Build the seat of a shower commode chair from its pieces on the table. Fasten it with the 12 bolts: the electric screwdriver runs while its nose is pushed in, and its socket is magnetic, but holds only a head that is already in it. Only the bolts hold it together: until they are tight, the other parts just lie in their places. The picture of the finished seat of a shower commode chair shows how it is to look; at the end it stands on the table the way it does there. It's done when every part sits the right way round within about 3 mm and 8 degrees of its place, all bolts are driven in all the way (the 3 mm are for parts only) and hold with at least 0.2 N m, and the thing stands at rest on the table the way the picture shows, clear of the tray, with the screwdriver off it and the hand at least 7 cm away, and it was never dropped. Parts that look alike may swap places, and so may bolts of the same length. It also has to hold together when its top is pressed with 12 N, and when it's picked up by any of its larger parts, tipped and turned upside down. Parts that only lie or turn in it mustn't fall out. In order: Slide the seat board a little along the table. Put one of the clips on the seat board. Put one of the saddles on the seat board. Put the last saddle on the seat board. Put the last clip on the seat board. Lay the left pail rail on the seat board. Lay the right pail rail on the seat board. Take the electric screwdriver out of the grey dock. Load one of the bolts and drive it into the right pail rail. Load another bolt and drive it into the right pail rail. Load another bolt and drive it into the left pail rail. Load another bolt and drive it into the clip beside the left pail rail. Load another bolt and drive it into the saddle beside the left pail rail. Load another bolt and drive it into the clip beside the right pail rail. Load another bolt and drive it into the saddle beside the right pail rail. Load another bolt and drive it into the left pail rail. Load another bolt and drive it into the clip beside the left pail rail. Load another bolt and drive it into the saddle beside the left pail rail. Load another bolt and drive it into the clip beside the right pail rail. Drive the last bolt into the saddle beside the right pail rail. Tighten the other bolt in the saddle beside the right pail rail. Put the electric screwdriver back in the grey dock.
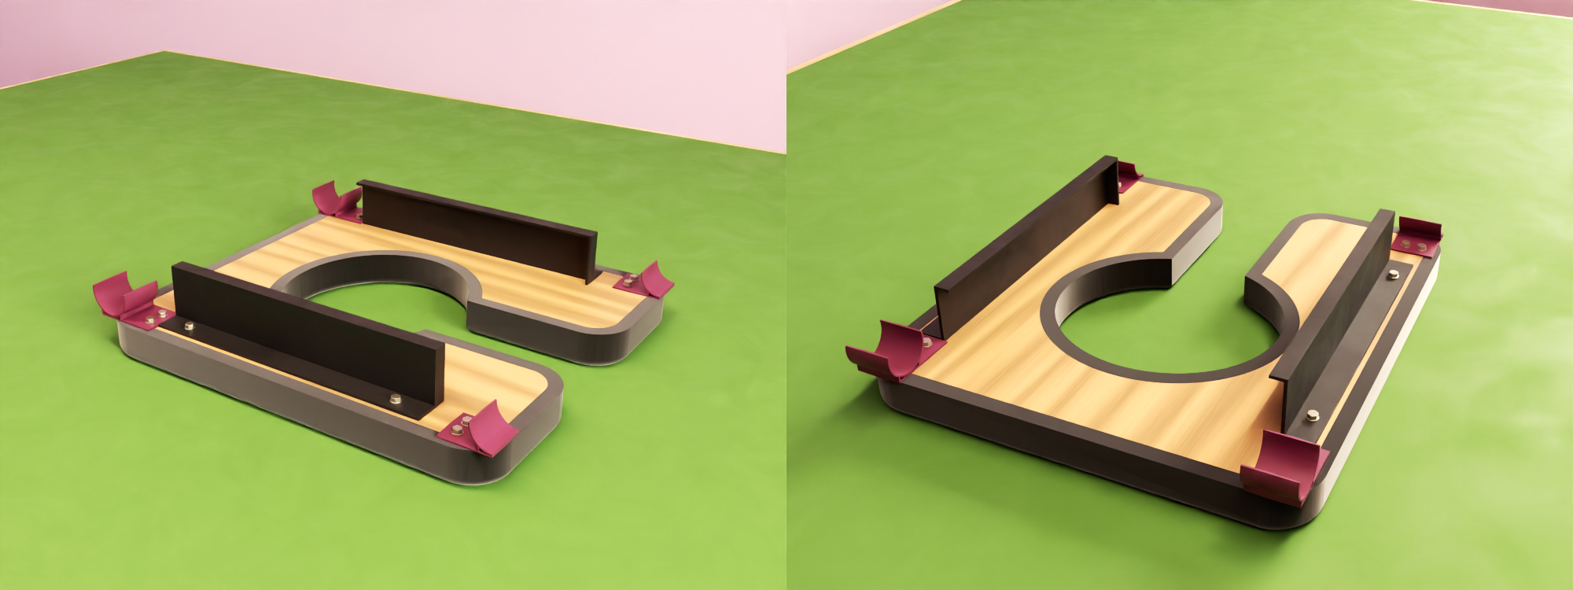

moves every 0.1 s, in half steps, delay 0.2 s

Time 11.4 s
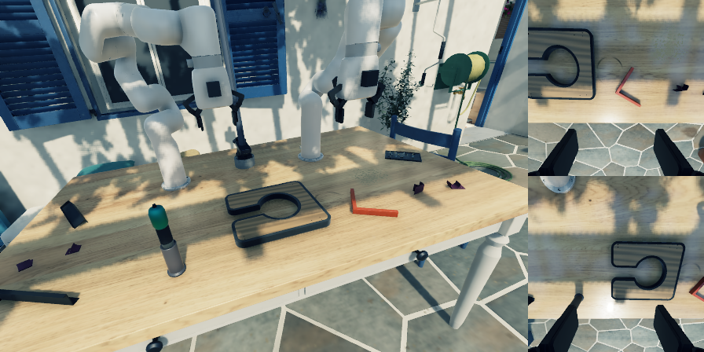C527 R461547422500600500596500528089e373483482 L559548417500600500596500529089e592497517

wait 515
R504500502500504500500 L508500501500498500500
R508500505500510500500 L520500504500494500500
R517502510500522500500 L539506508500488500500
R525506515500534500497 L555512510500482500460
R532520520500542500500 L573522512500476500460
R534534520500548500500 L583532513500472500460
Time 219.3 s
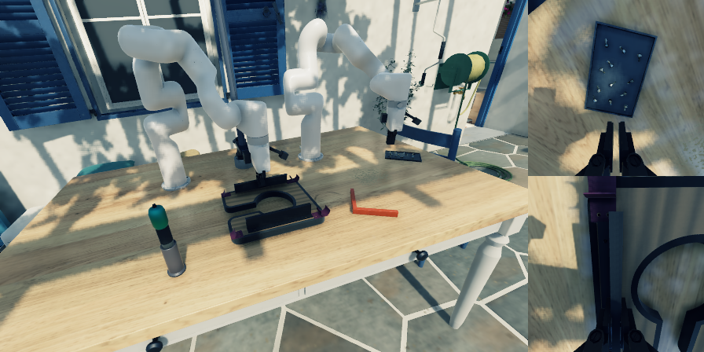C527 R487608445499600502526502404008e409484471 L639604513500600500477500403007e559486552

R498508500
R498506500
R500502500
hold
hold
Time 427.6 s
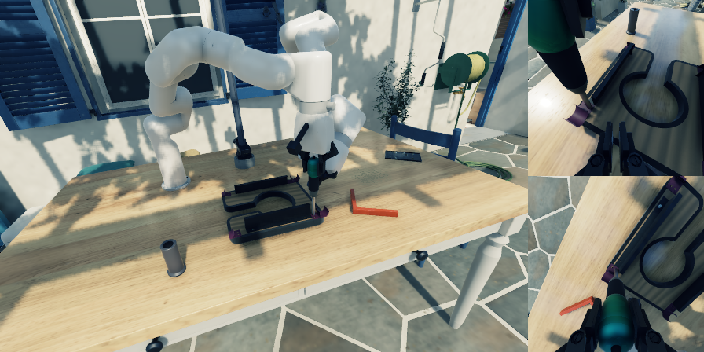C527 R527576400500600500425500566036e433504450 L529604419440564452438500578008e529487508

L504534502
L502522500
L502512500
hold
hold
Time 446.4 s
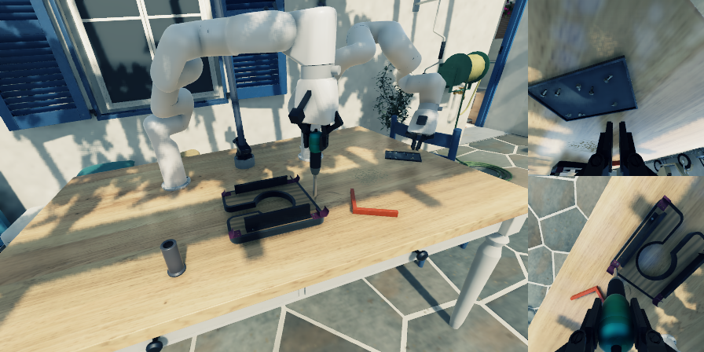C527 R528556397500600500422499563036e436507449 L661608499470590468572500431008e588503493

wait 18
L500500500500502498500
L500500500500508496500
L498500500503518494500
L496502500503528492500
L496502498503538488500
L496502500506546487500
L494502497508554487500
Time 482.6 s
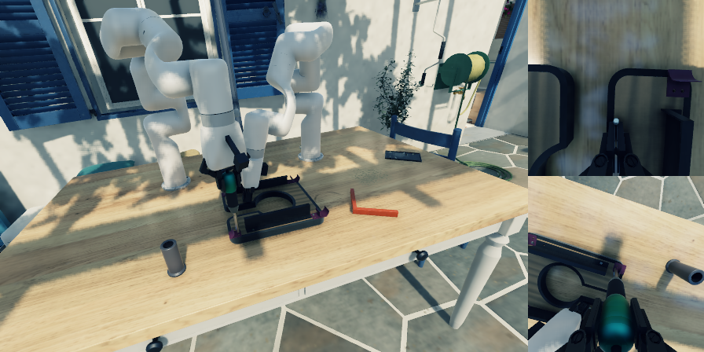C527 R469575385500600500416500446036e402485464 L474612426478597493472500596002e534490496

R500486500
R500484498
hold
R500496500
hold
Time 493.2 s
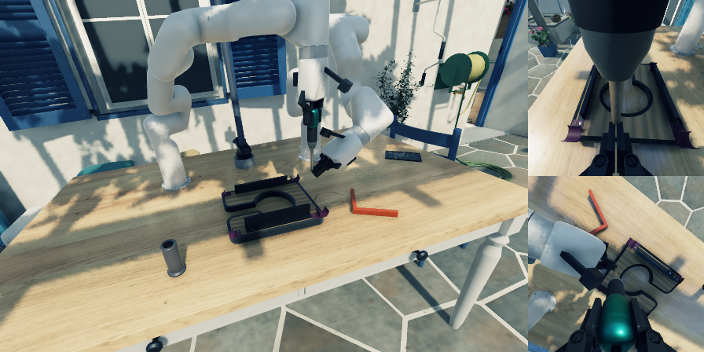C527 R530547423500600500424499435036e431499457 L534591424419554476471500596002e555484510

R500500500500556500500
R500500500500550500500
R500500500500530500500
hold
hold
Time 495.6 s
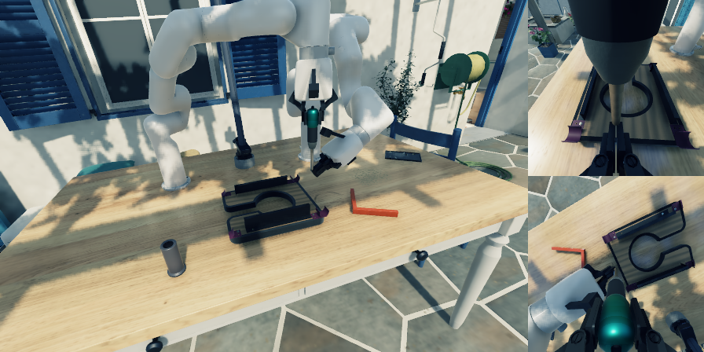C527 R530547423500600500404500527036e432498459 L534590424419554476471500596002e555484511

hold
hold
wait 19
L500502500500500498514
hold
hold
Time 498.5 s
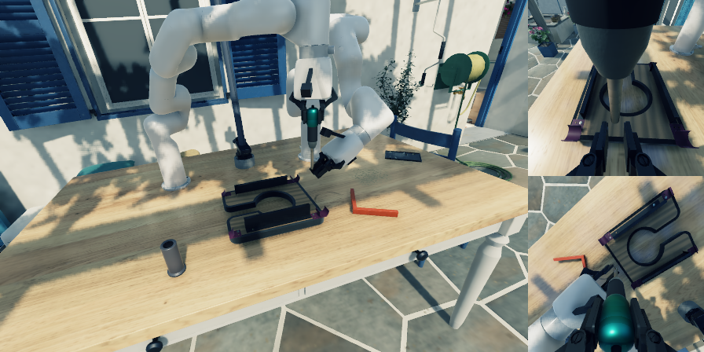C527 R530547423499600500406500535036e432498460 L535590425420554476471500596017e555484511

R482496538 L570498526511498487500
R471502559 L585504530516496482500
R462510574 L593510532519496478500
R459518584 L603514530519496476500
R458524588 L602516527519496476492
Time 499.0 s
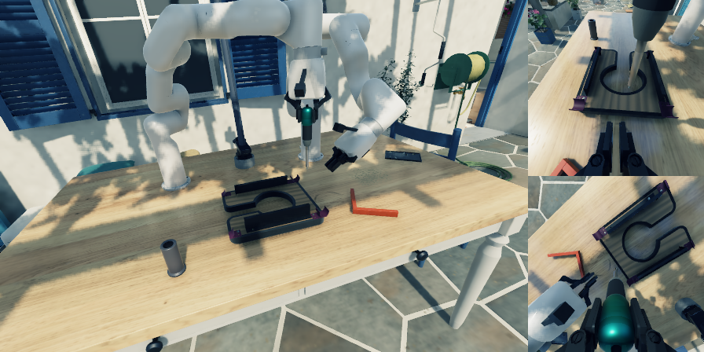C527 R524548435500600500406500535036e422491466 L556590432429567480468493594008e556483516

R456532586 L604516528521494476500
R461538578 L603516530519494476500
R470544557 L601514535517496476500
R480550538502500500500 L600512543517494476500
R490552517 L595508551517494476500
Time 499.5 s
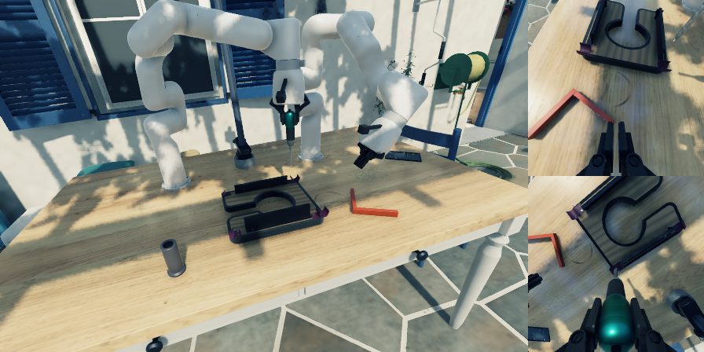C527 R514558456500600500406500535036e410484476 L583594440446583490461485591000e559484514

R496550504 L593508555517494478500
R500540496 L588506556515494477500
R501530494 L590508562515494475500
R503516494 L585504568515494475500
R500510496 L578504573515494475500
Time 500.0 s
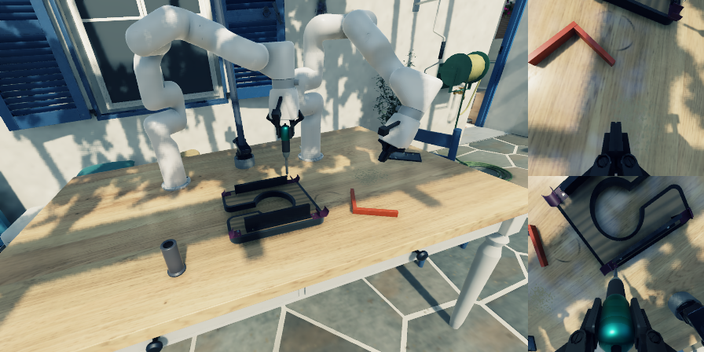C527 R513570457500600501406499535036e410484475 L608596455465594500452482586000e561484516

L572500576515494473500
L569500582515492473500
L570500580515492473500
L571504582515492472500
L572502576513494471500
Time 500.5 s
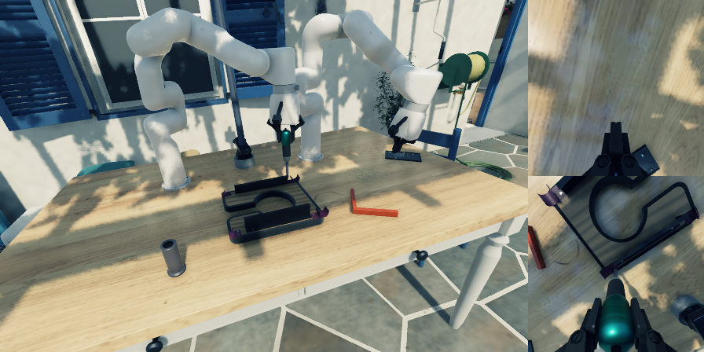C527 R513572457500600501406499535036e411485475 L628597477487598511441483579000e560483521

L576500575513492471500
L578504573513492469500
L575510567513492469500
L574520562511492471500
L572534556511494475500
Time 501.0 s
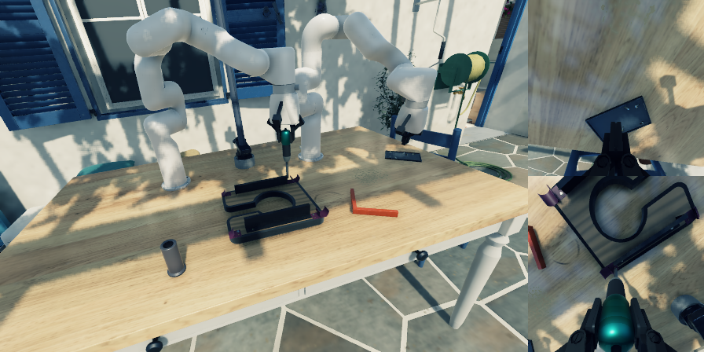C527 R513571457500600501406499535036e411485475 L647597495509597522433490574000e562483522

L565548549509496477500
L556556540506496481500
L544556535504496484500
L534546522503500490500
L521530512501500494500
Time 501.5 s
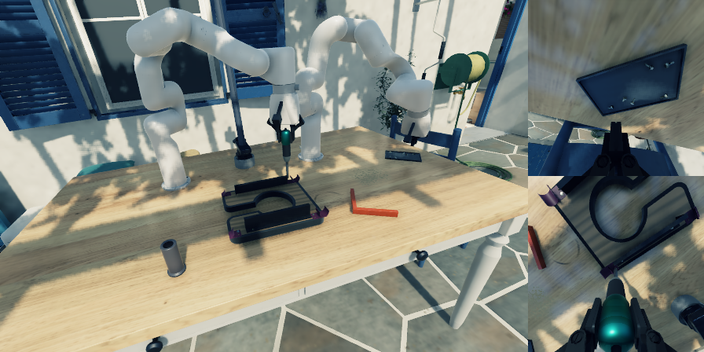C527 R513572457500600501406499535036e411485475 L666610510528591531427499569000e574488514

L509518507
L504508502
hold
hold
hold
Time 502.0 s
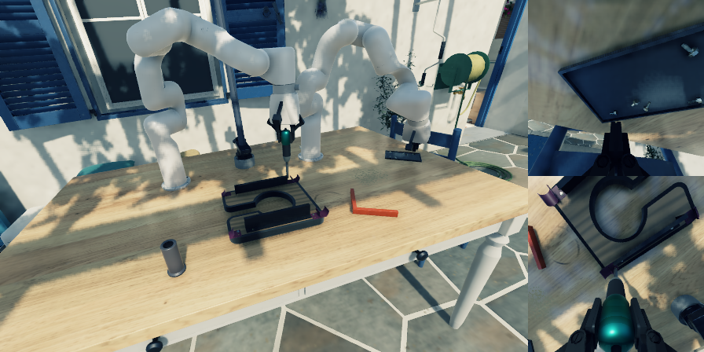C527 R513572457500600501406499535036e411485475 L669614512530590532427500569000e579490511

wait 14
L500502502
L502504502
L502508504
L504510502
L502510502
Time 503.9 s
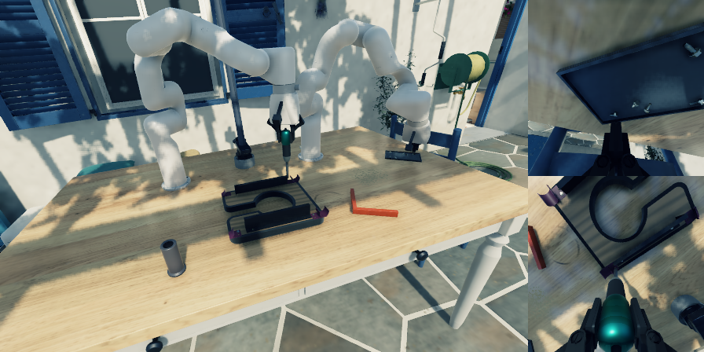C527 R513572457500600501406499535036e411485475 L669616512530590532427500569000e579490511

L500508500
L498504498
L496502496
L493502493
L491500493
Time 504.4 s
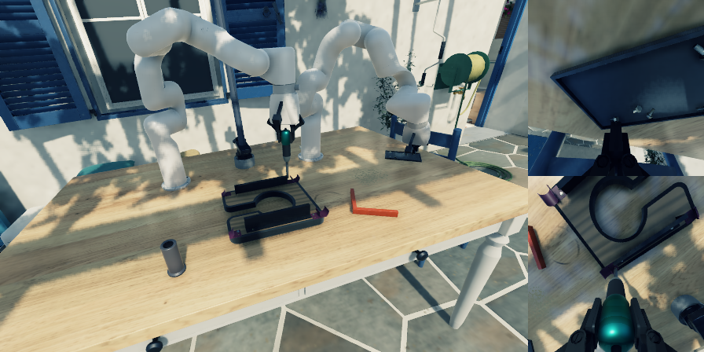C527 R513571457500600501406499535036e411485475 L669617512530590532427500569000e580491510

L493498493
L495494493500500500509
L495482491
L493474491
L493468493
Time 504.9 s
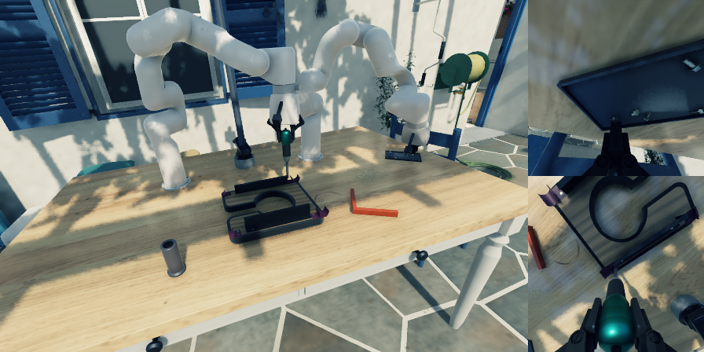C527 R513572457500600501406499535036e411485475 L667615510530590531427500569009e578490511

L491470493
L495474493
L496484496
hold
hold
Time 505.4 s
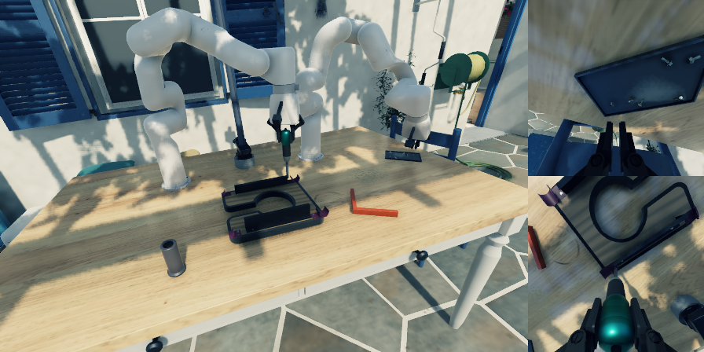C527 R513572457500600501406499535036e411485475 L665608508530590531427500569008e573487514

L500500500
hold
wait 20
L500500500500506502500
L502500500497512506500
L504502498497522510500
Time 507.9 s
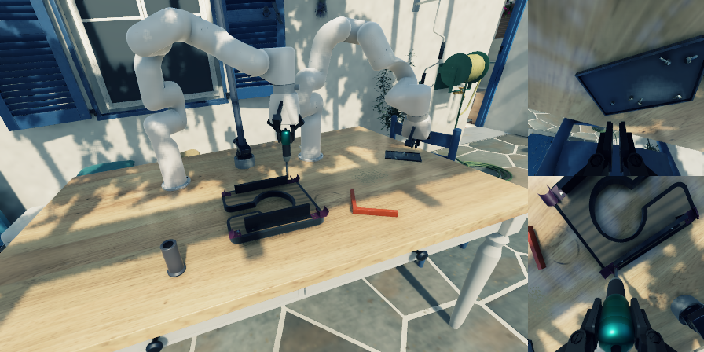C527 R513572457500600501406499535036e411485475 L665608508530590531429500570008e573487515

L504502498495532511500
L504504498492542513500
L506506501491546513500
L506512499491544511500
L508518503493536507500
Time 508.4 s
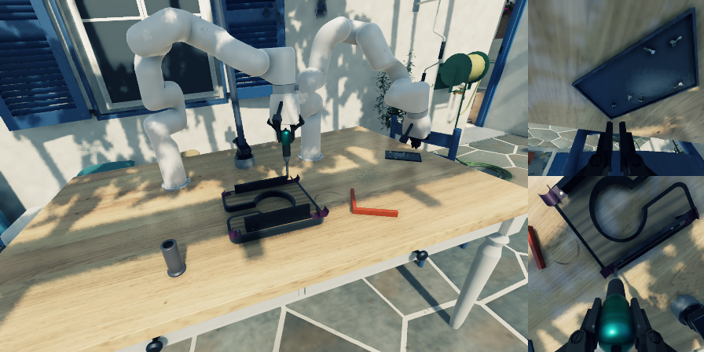C527 R513572457500600501406499535036e411485475 L666609508527595515458498591008e574487518

L506522501496524504500
L506522501496514502500
L506518501
L506512503
L504504496
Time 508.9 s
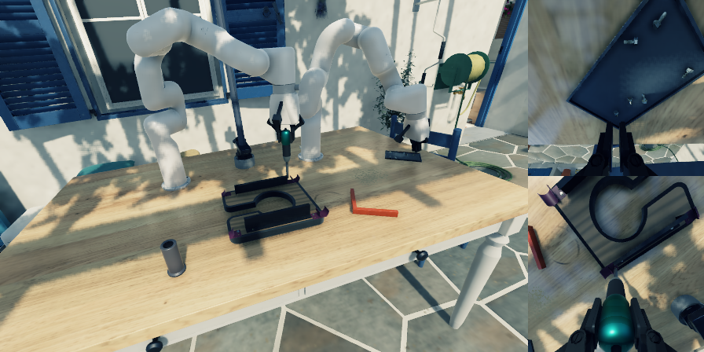C527 R513572457500600501406499535036e411485475 L668614508526596507473500596008e579489519

L500504500
hold
hold
hold
hold
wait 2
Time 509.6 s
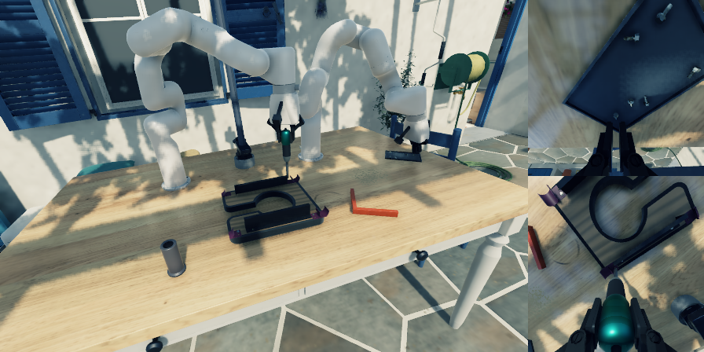C527 R513572457500600501406499535036e411485475 L668615508526596507473500596008e580489519

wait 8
R502500500 L500502500500498500500
R502504500 L502506500500496500500
R502506500 L504510500500496500500
R500504500 L504510502
R500502500 L502508502
R500502500 L502506502
R500502500 L502504500
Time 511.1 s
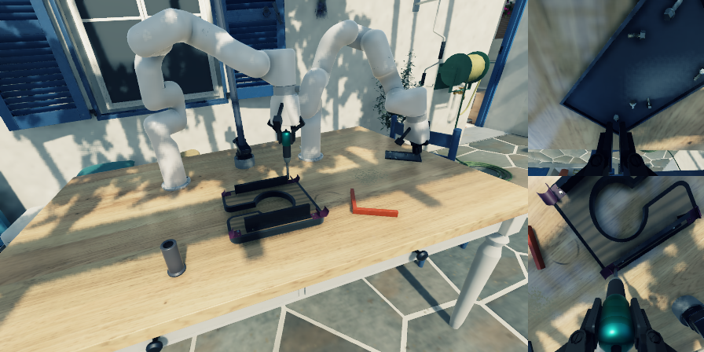C527 R513573457500600501406499535036e411485475 L669617508526596508471500596008e581490518

R500504500
hold
R500502500 L500500498
L500502500
R500502500
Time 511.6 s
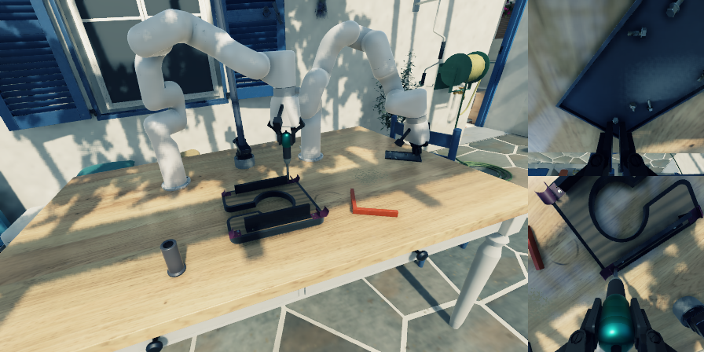C527 R513574457500600501406499535036e412485475 L669618508526596508471500596008e582490518

hold
hold
hold
R500502502
hold
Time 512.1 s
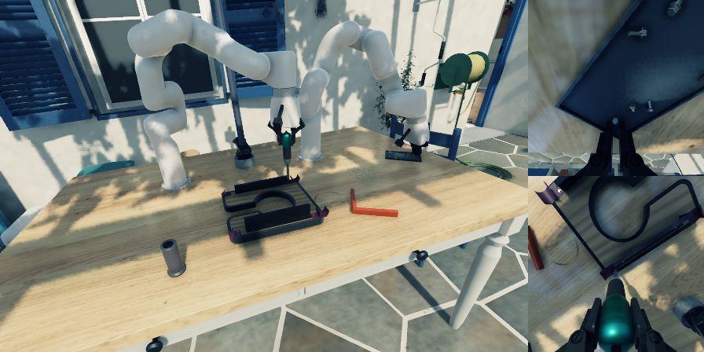C527 R513574457500600501406499535036e412485474 L669618508526596508471500596008e582490518

hold
hold
hold
hold
hold
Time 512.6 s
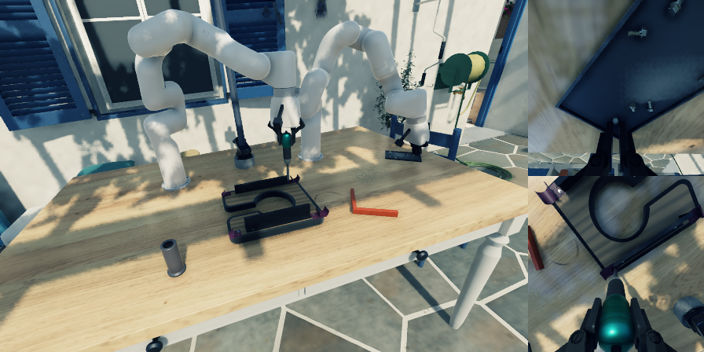C527 R513574457500600500406500535036e412485474 L669618508526596508471500596008e582490518

hold
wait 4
R498498500
hold
hold
R502498500
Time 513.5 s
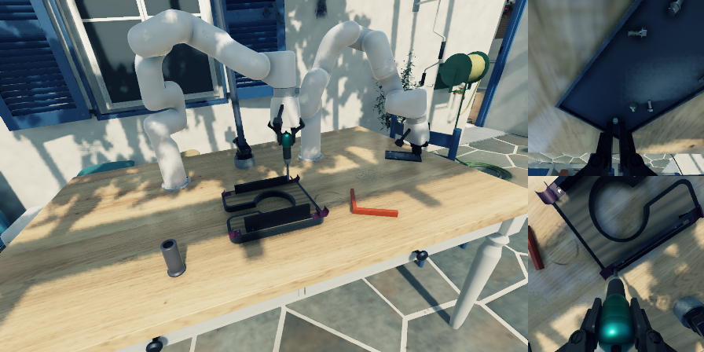C527 R513574457500600501406499535036e411485475 L669618508526596508471500596008e582490518

R502500500
hold
hold
R500502500
hold
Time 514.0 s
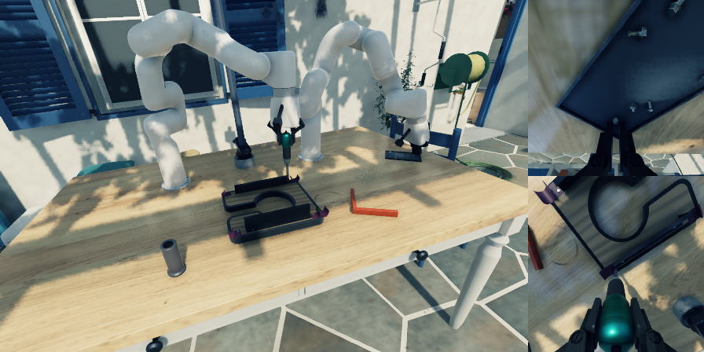C527 R513574457499600501406499535036e412485475 L669618508526596508471500596008e582490518

hold
hold
hold
hold
hold
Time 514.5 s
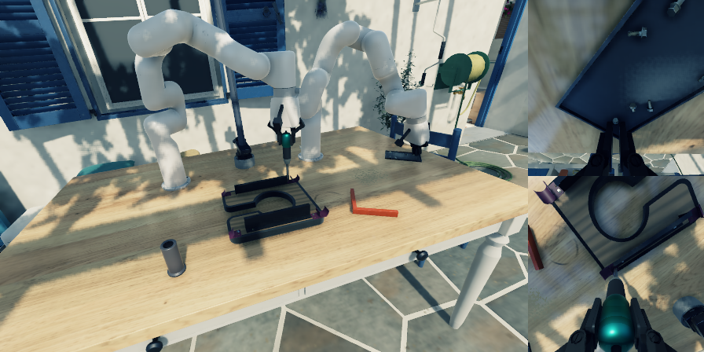C527 R513574457500600501406499535036e412485475 L669618508526596508471500596008e582490518

hold
hold
hold
hold
hold
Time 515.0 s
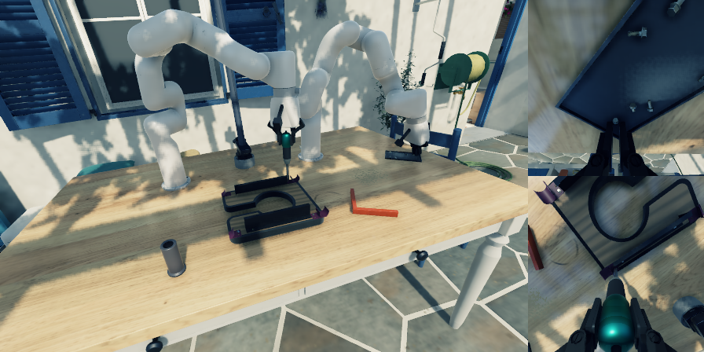C527 R513574457500600501406499535036e412485475 L669618508526596508471500596008e582490518

hold
hold
R500500498
R502500496
R502500498
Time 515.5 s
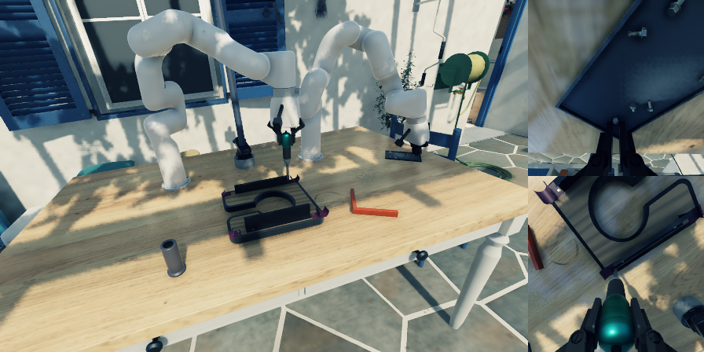C527 R513574457500600501406499535036e412485475 L669618508526596508471500596008e582490518

R502500500
R502498504
R500498504
R498498504
R498498500
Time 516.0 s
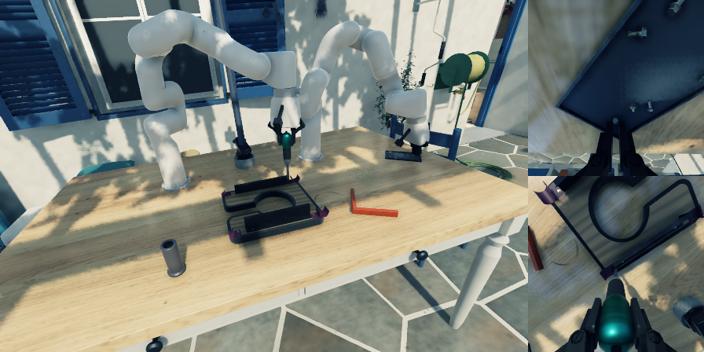C527 R513574457499600500406499535036e412485475 L669618508526596508471500596008e582490518

R498498498
hold
R500498500
R502500500
hold
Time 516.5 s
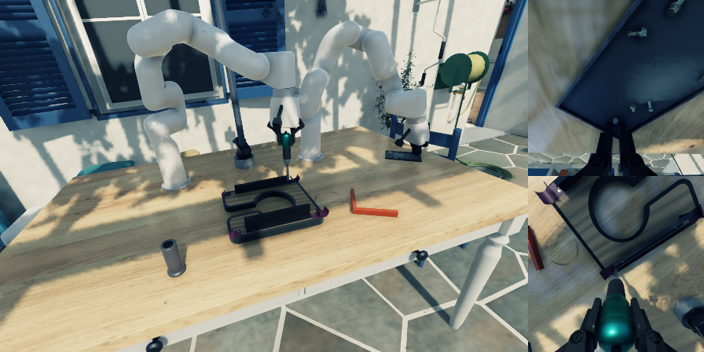C527 R513574457500600500406500535036e411485475 L669618508526596508471500596008e582490518

hold
hold
hold
hold
hold
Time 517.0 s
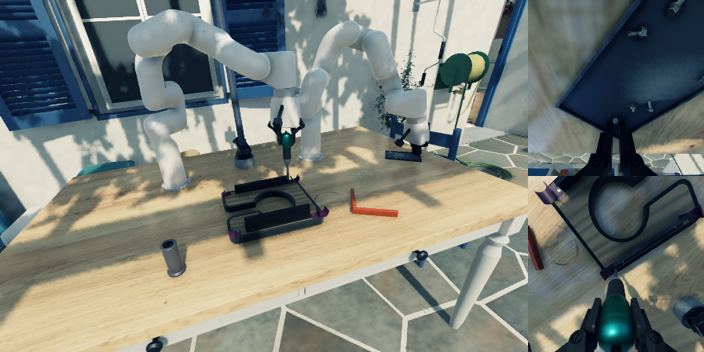C527 R513574457500600500406499535036e412485474 L669618508526596508471500596008e582490518

hold
hold
hold
hold
hold
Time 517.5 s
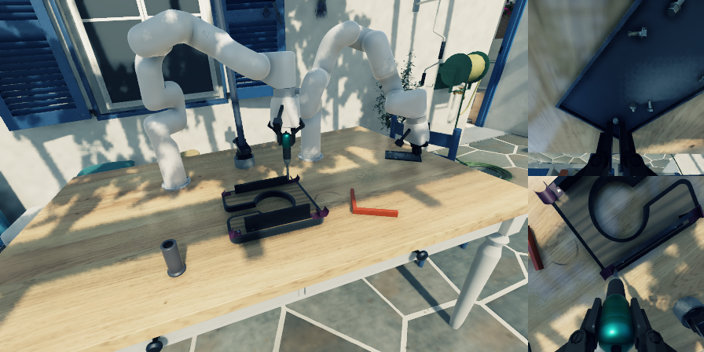C527 R513574457500600500406499535036e412485474 L669618508526596508471500596008e582490518

hold
hold
hold
hold
hold
